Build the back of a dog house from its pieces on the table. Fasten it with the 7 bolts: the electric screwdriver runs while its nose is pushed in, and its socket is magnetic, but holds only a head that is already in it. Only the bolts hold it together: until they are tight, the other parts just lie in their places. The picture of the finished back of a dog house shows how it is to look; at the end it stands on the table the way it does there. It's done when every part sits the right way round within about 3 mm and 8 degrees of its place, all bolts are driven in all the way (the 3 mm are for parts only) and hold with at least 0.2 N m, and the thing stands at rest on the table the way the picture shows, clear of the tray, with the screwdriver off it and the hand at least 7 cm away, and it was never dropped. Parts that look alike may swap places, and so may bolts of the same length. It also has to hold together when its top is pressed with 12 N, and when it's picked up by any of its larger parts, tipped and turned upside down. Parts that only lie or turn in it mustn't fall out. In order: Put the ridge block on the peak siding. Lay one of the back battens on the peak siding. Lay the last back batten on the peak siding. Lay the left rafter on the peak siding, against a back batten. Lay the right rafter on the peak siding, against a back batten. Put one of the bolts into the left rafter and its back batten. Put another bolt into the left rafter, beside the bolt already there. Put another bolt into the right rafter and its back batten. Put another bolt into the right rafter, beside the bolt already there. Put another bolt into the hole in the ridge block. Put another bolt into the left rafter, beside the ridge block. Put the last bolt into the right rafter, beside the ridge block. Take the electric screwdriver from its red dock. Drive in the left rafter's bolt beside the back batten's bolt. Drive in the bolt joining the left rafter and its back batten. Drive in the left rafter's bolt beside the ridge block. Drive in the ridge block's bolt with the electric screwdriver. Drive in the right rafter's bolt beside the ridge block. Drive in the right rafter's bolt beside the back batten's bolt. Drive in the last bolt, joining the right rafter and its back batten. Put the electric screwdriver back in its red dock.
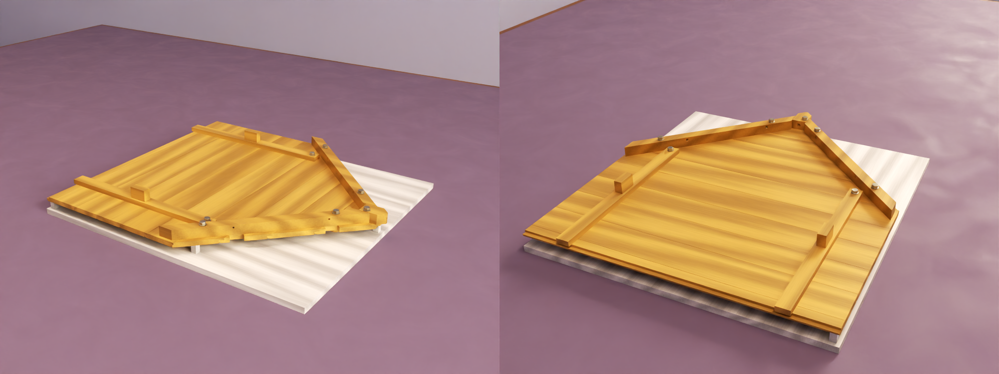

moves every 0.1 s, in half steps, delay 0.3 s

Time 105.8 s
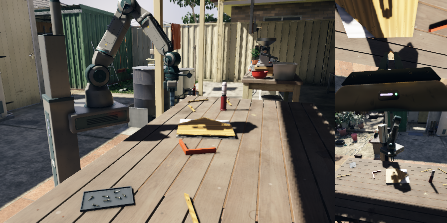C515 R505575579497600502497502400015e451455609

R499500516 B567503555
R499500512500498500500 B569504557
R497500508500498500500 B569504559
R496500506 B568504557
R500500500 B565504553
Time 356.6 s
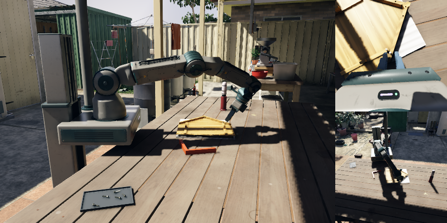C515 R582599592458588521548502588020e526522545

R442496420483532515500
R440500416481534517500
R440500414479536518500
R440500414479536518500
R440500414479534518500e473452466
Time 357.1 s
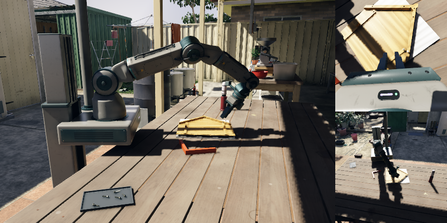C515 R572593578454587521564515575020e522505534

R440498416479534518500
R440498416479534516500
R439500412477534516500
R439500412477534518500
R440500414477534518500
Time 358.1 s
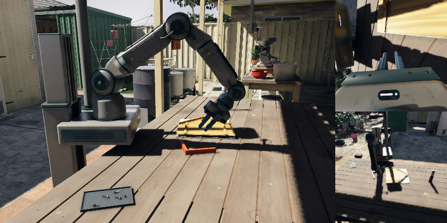C515 R539594530443579523582557509020e508483514

R442500414475532518500e489494485
R442500414475530518500
R440500416473530518500
R440500414473530518500
R438500416473530518500
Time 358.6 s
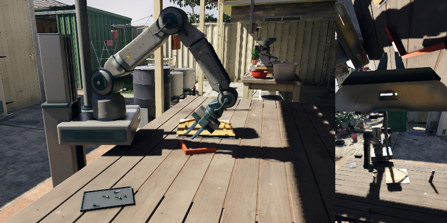C515 R522595506437574524568567472020e504480509

R436500416473530518500
R436500414473530518500
R438500414471530518500
R440498414471528518500
R440498414471528518500
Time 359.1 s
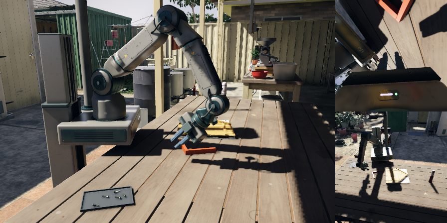C515 R504594483432569526544566439020e501480503

R440500414471528516500
R440500414471528516500e506528471
R440500416471528518500
R440500416469526518500
R440502414469526518500
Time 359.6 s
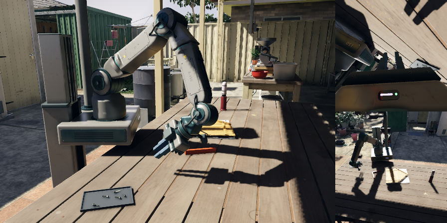C515 R486594460429565528514551415020e501484494

R440500414469526518500
R440500416469526518500
R444504420471524516500
R449508428473522514500
R460522445479516512500
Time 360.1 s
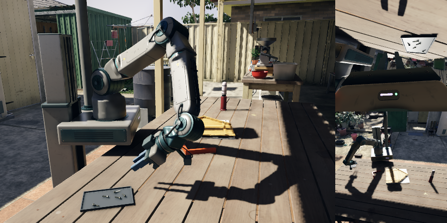C515 R469593437426560529484526405020e501494485

R475538464486510507500
R487542481492506505500
R495538492
R500524500
hold
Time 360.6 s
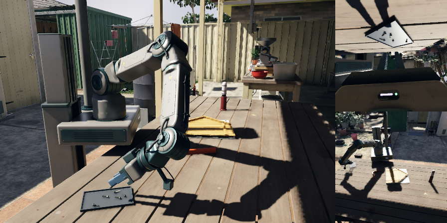C515 R457597421424557531465503407020e500506474

R500500500
hold
hold
hold
hold
hold
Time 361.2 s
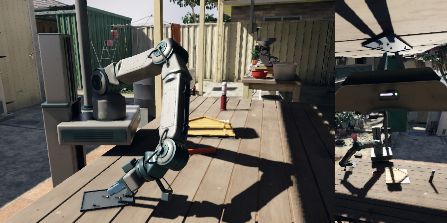C515 R456602420424557531464501407020e500511472

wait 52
R500500500500500500494
R492506503
R484512505500498500500
R478516508
R478518508
R482516505
R488514503
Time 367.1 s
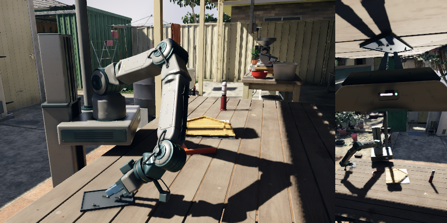C515 R454604421423557530464502407014e500511472

R494510502
hold
R500502502500500500486
hold
hold
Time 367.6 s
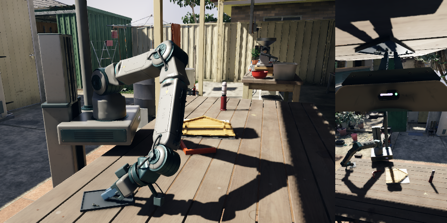C515 R451607422423557530464501407014e500512471

R500502500
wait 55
R500492500
R500480500
R505458508502498498500e503468518
R513442517504496496500
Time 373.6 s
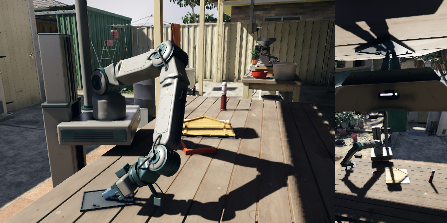C515 R451607422423557530464501407006e500512471

R529446538510492493500
R542466559515490491500
R556484576521486488500
R560492584523484488500
R560496586523484486500
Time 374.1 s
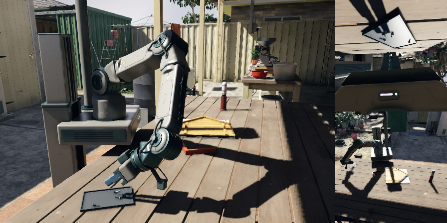C515 R454597426424558529468506406006e500502477

R560498584521484486500
R560496584521484486500
R560496584521482486500
R560496584521482484500
R558498584521484484500e501476540
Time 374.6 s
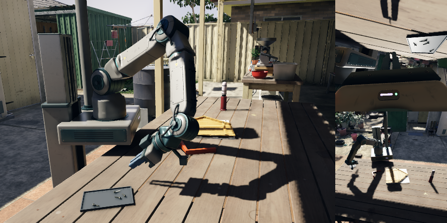C515 R470595447427561530484527405006e502491489

R558498584521484486500
R560498584521482486500
R558498584521482484500
R556496584521482484500
R556496584521480484500
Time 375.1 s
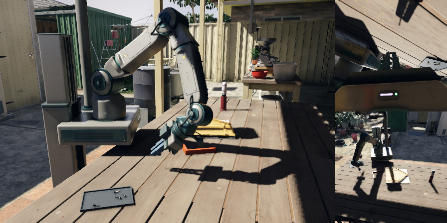C515 R486595469430565530504545411006e502483500

R558498586521480484500
R556500586523480484500
R555498588523478482500
R553496588523476480500
R551496591523476480500
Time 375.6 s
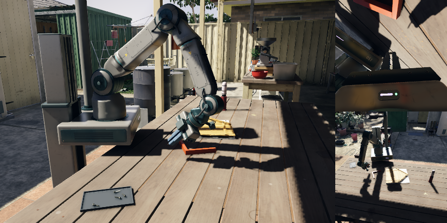C515 R503594492434569530527559424006e502478508

R547498591523476480500
R543498591525474480500
R541498593524470478500e504496528
R539498595524470476500
R533496598526468474500
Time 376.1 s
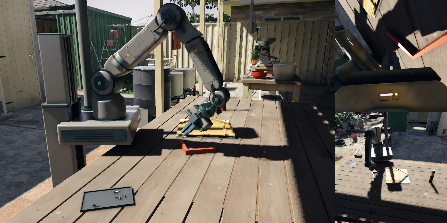C515 R518594516440574531552566446006e502476514

R527496598528466474500
R519498599528462472500
R512498603528460470500
R504498604528458468500
R497498600528456466500
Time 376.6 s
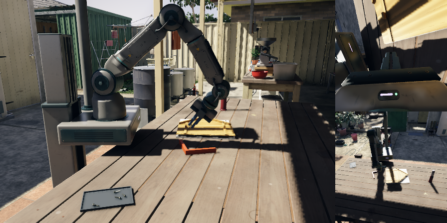C515 R528594543447579532578560481006e503476520

R491498601528454466500
R491498603528452466500
R491500597524454466500
R492502587520458468500e504500526
R493512569516468475500
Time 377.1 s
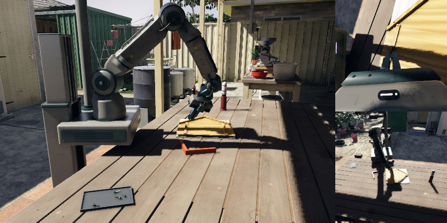C515 R530593571459585533590533528006e502474525

R496530548513478483500
R500538526507488491500
R501534510
R502522500500500498500
R502510498
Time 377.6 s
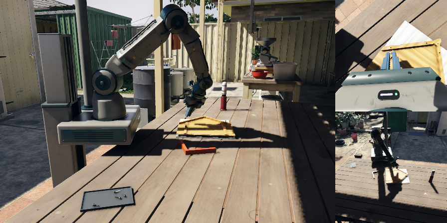C515 R528595593469588535579504561006e505477530

R500502498
hold
hold
hold
hold
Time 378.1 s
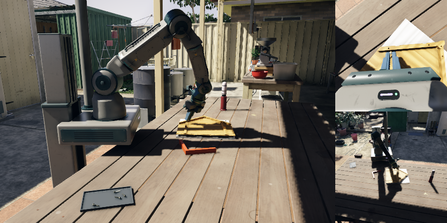C515 R528600595470588535578502563006e508480531

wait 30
R500502500
hold
R500504498
R500504498
R500504498
R500504500
R500506500
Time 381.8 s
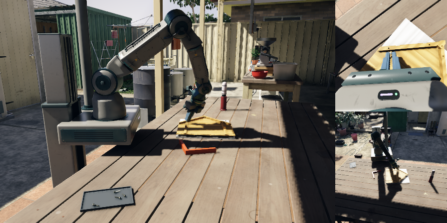C515 R528600594470588535578502563006e509481531

R500506500
R500506500
R500506500
hold
hold
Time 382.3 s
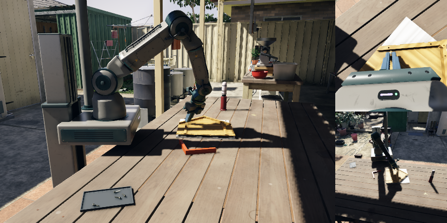C515 R528602594470588535578502563006e509482531

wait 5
R500500500500500500514
R500500500500500500510
hold
hold
hold
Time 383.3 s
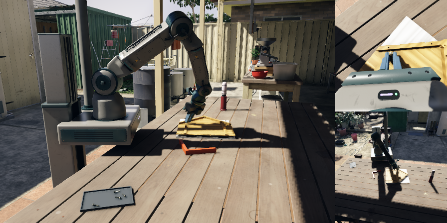C515 R528603594470588535578502563020e510482531

hold
hold
hold
hold
hold
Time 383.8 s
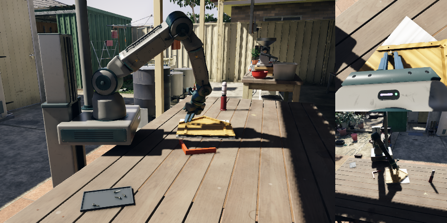C515 R528603594470588535578502563016e510482531

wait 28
R500498500
R500492500
R500486500
R500484500500494496500
R500488500499488492500
R500492500499478486500
R500494500499470480500
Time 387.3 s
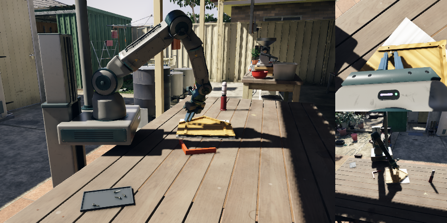C515 R528601594470589535578501563016e509481531

R498496502498460474500
R496498502498452470500
R498500502496446468500e477478540
R498500502494442468500
R498500504490440471500
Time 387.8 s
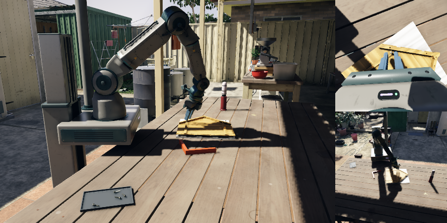C515 R527598596477594527557490582016e506477534

R498500502488438473500
R498500502488438475500
R498500502486440479500
R498500502487448483500
R500500502489458487500
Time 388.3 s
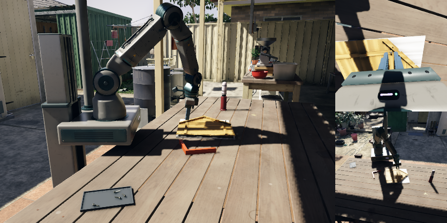C515 R525598598493599511502489599016e500472545

R500500500491470491500
R500500498494482494500
R498498500496492496500
hold
R500500500500500500500
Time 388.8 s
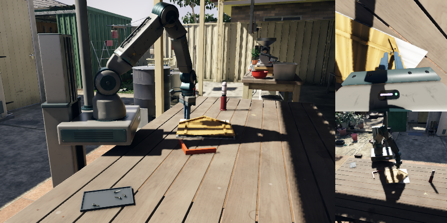C515 R524598599504600500463501593016e496470553

hold
hold
hold
hold
hold
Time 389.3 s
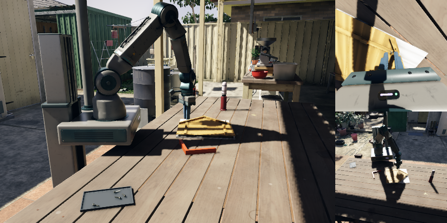C515 R523598599505600499461503592016e495470554

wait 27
R500506500
R500512500
R500514500
R500512498
R500510498
R500508498
hold
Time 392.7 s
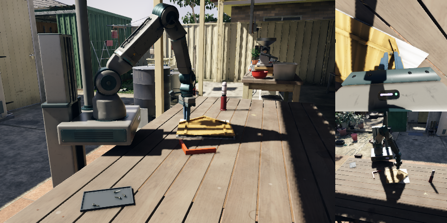C515 R523600599505600499461502592016e496471555

hold
R500500500500500500484
hold
hold
hold
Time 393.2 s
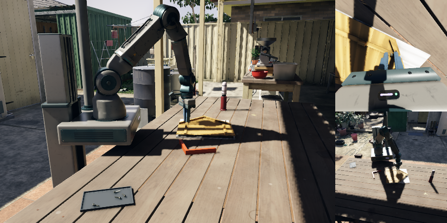C515 R523602599505600499461503592016e497472556

hold
hold
R500502500
hold
R498502500
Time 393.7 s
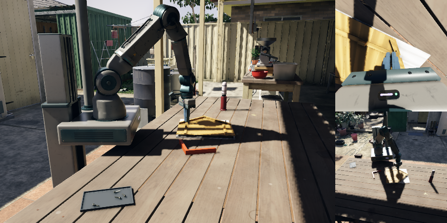C515 R523602599505600499461503592005e497472556

R498502502
hold
hold
R500502502
hold
R500502500
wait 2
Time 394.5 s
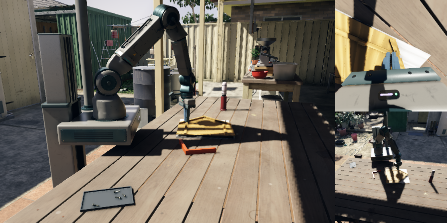C515 R523602599505600499461503592005e497472556

hold
R500502500500500500515
R500502500500500500513
hold
hold
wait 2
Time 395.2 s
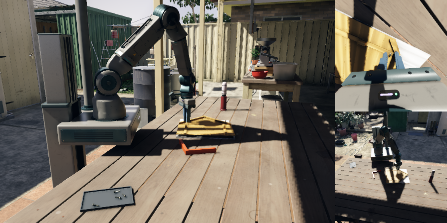C515 R523602599505600499461503592020e497472556

hold
hold
hold
hold
hold
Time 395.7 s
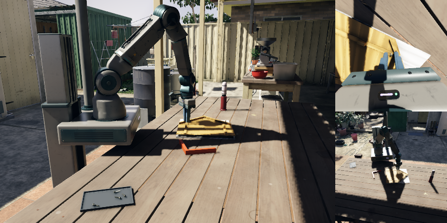C515 R523602599505600499461503592018e497472556

hold
hold
hold
hold
hold
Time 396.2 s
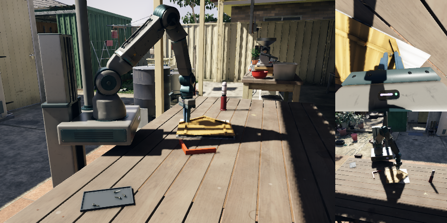C515 R523602599505600499461503592018e497472556

hold
hold
hold
hold
hold
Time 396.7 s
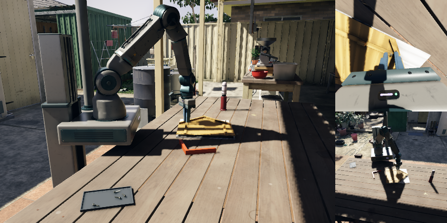C515 R523602599505600499461503592018e497472556

hold
hold
hold
hold
hold
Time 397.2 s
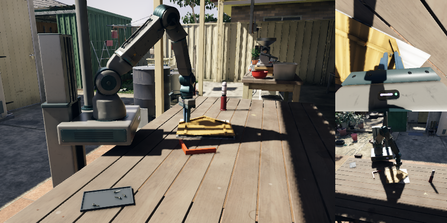C515 R523602599505600499461503592018e497472556

hold
hold
hold
hold
hold
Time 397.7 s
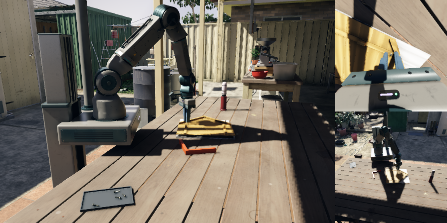C515 R523602599505600499461503592018e497472556

hold
hold
hold
hold
hold
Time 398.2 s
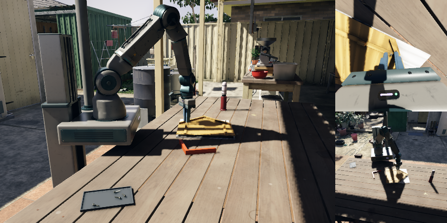C515 R523602599505600499461503592018e497472556

hold
hold
hold
hold
hold
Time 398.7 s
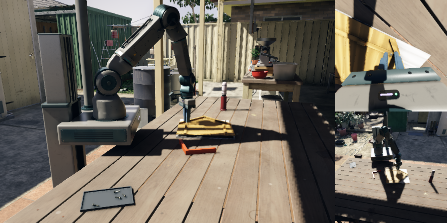C515 R523602599505600499461503592018e497472556

hold
hold
hold
hold
hold
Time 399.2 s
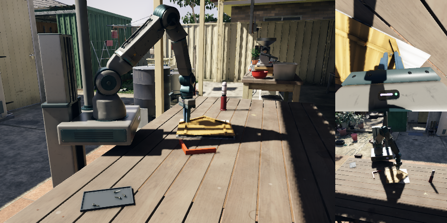C515 R523602599505600499461503592018e497472556

hold
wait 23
R500492500502500500505
R500480500
R497466492500504502497
R495456480500512502500
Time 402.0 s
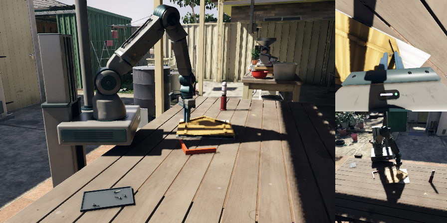C515 R523602599505600499461503592018e497472556

R487460463504526504500
R482476443507542508500e475470460
R479492425507554510500
R473498412507562512500
R469500404505568516500
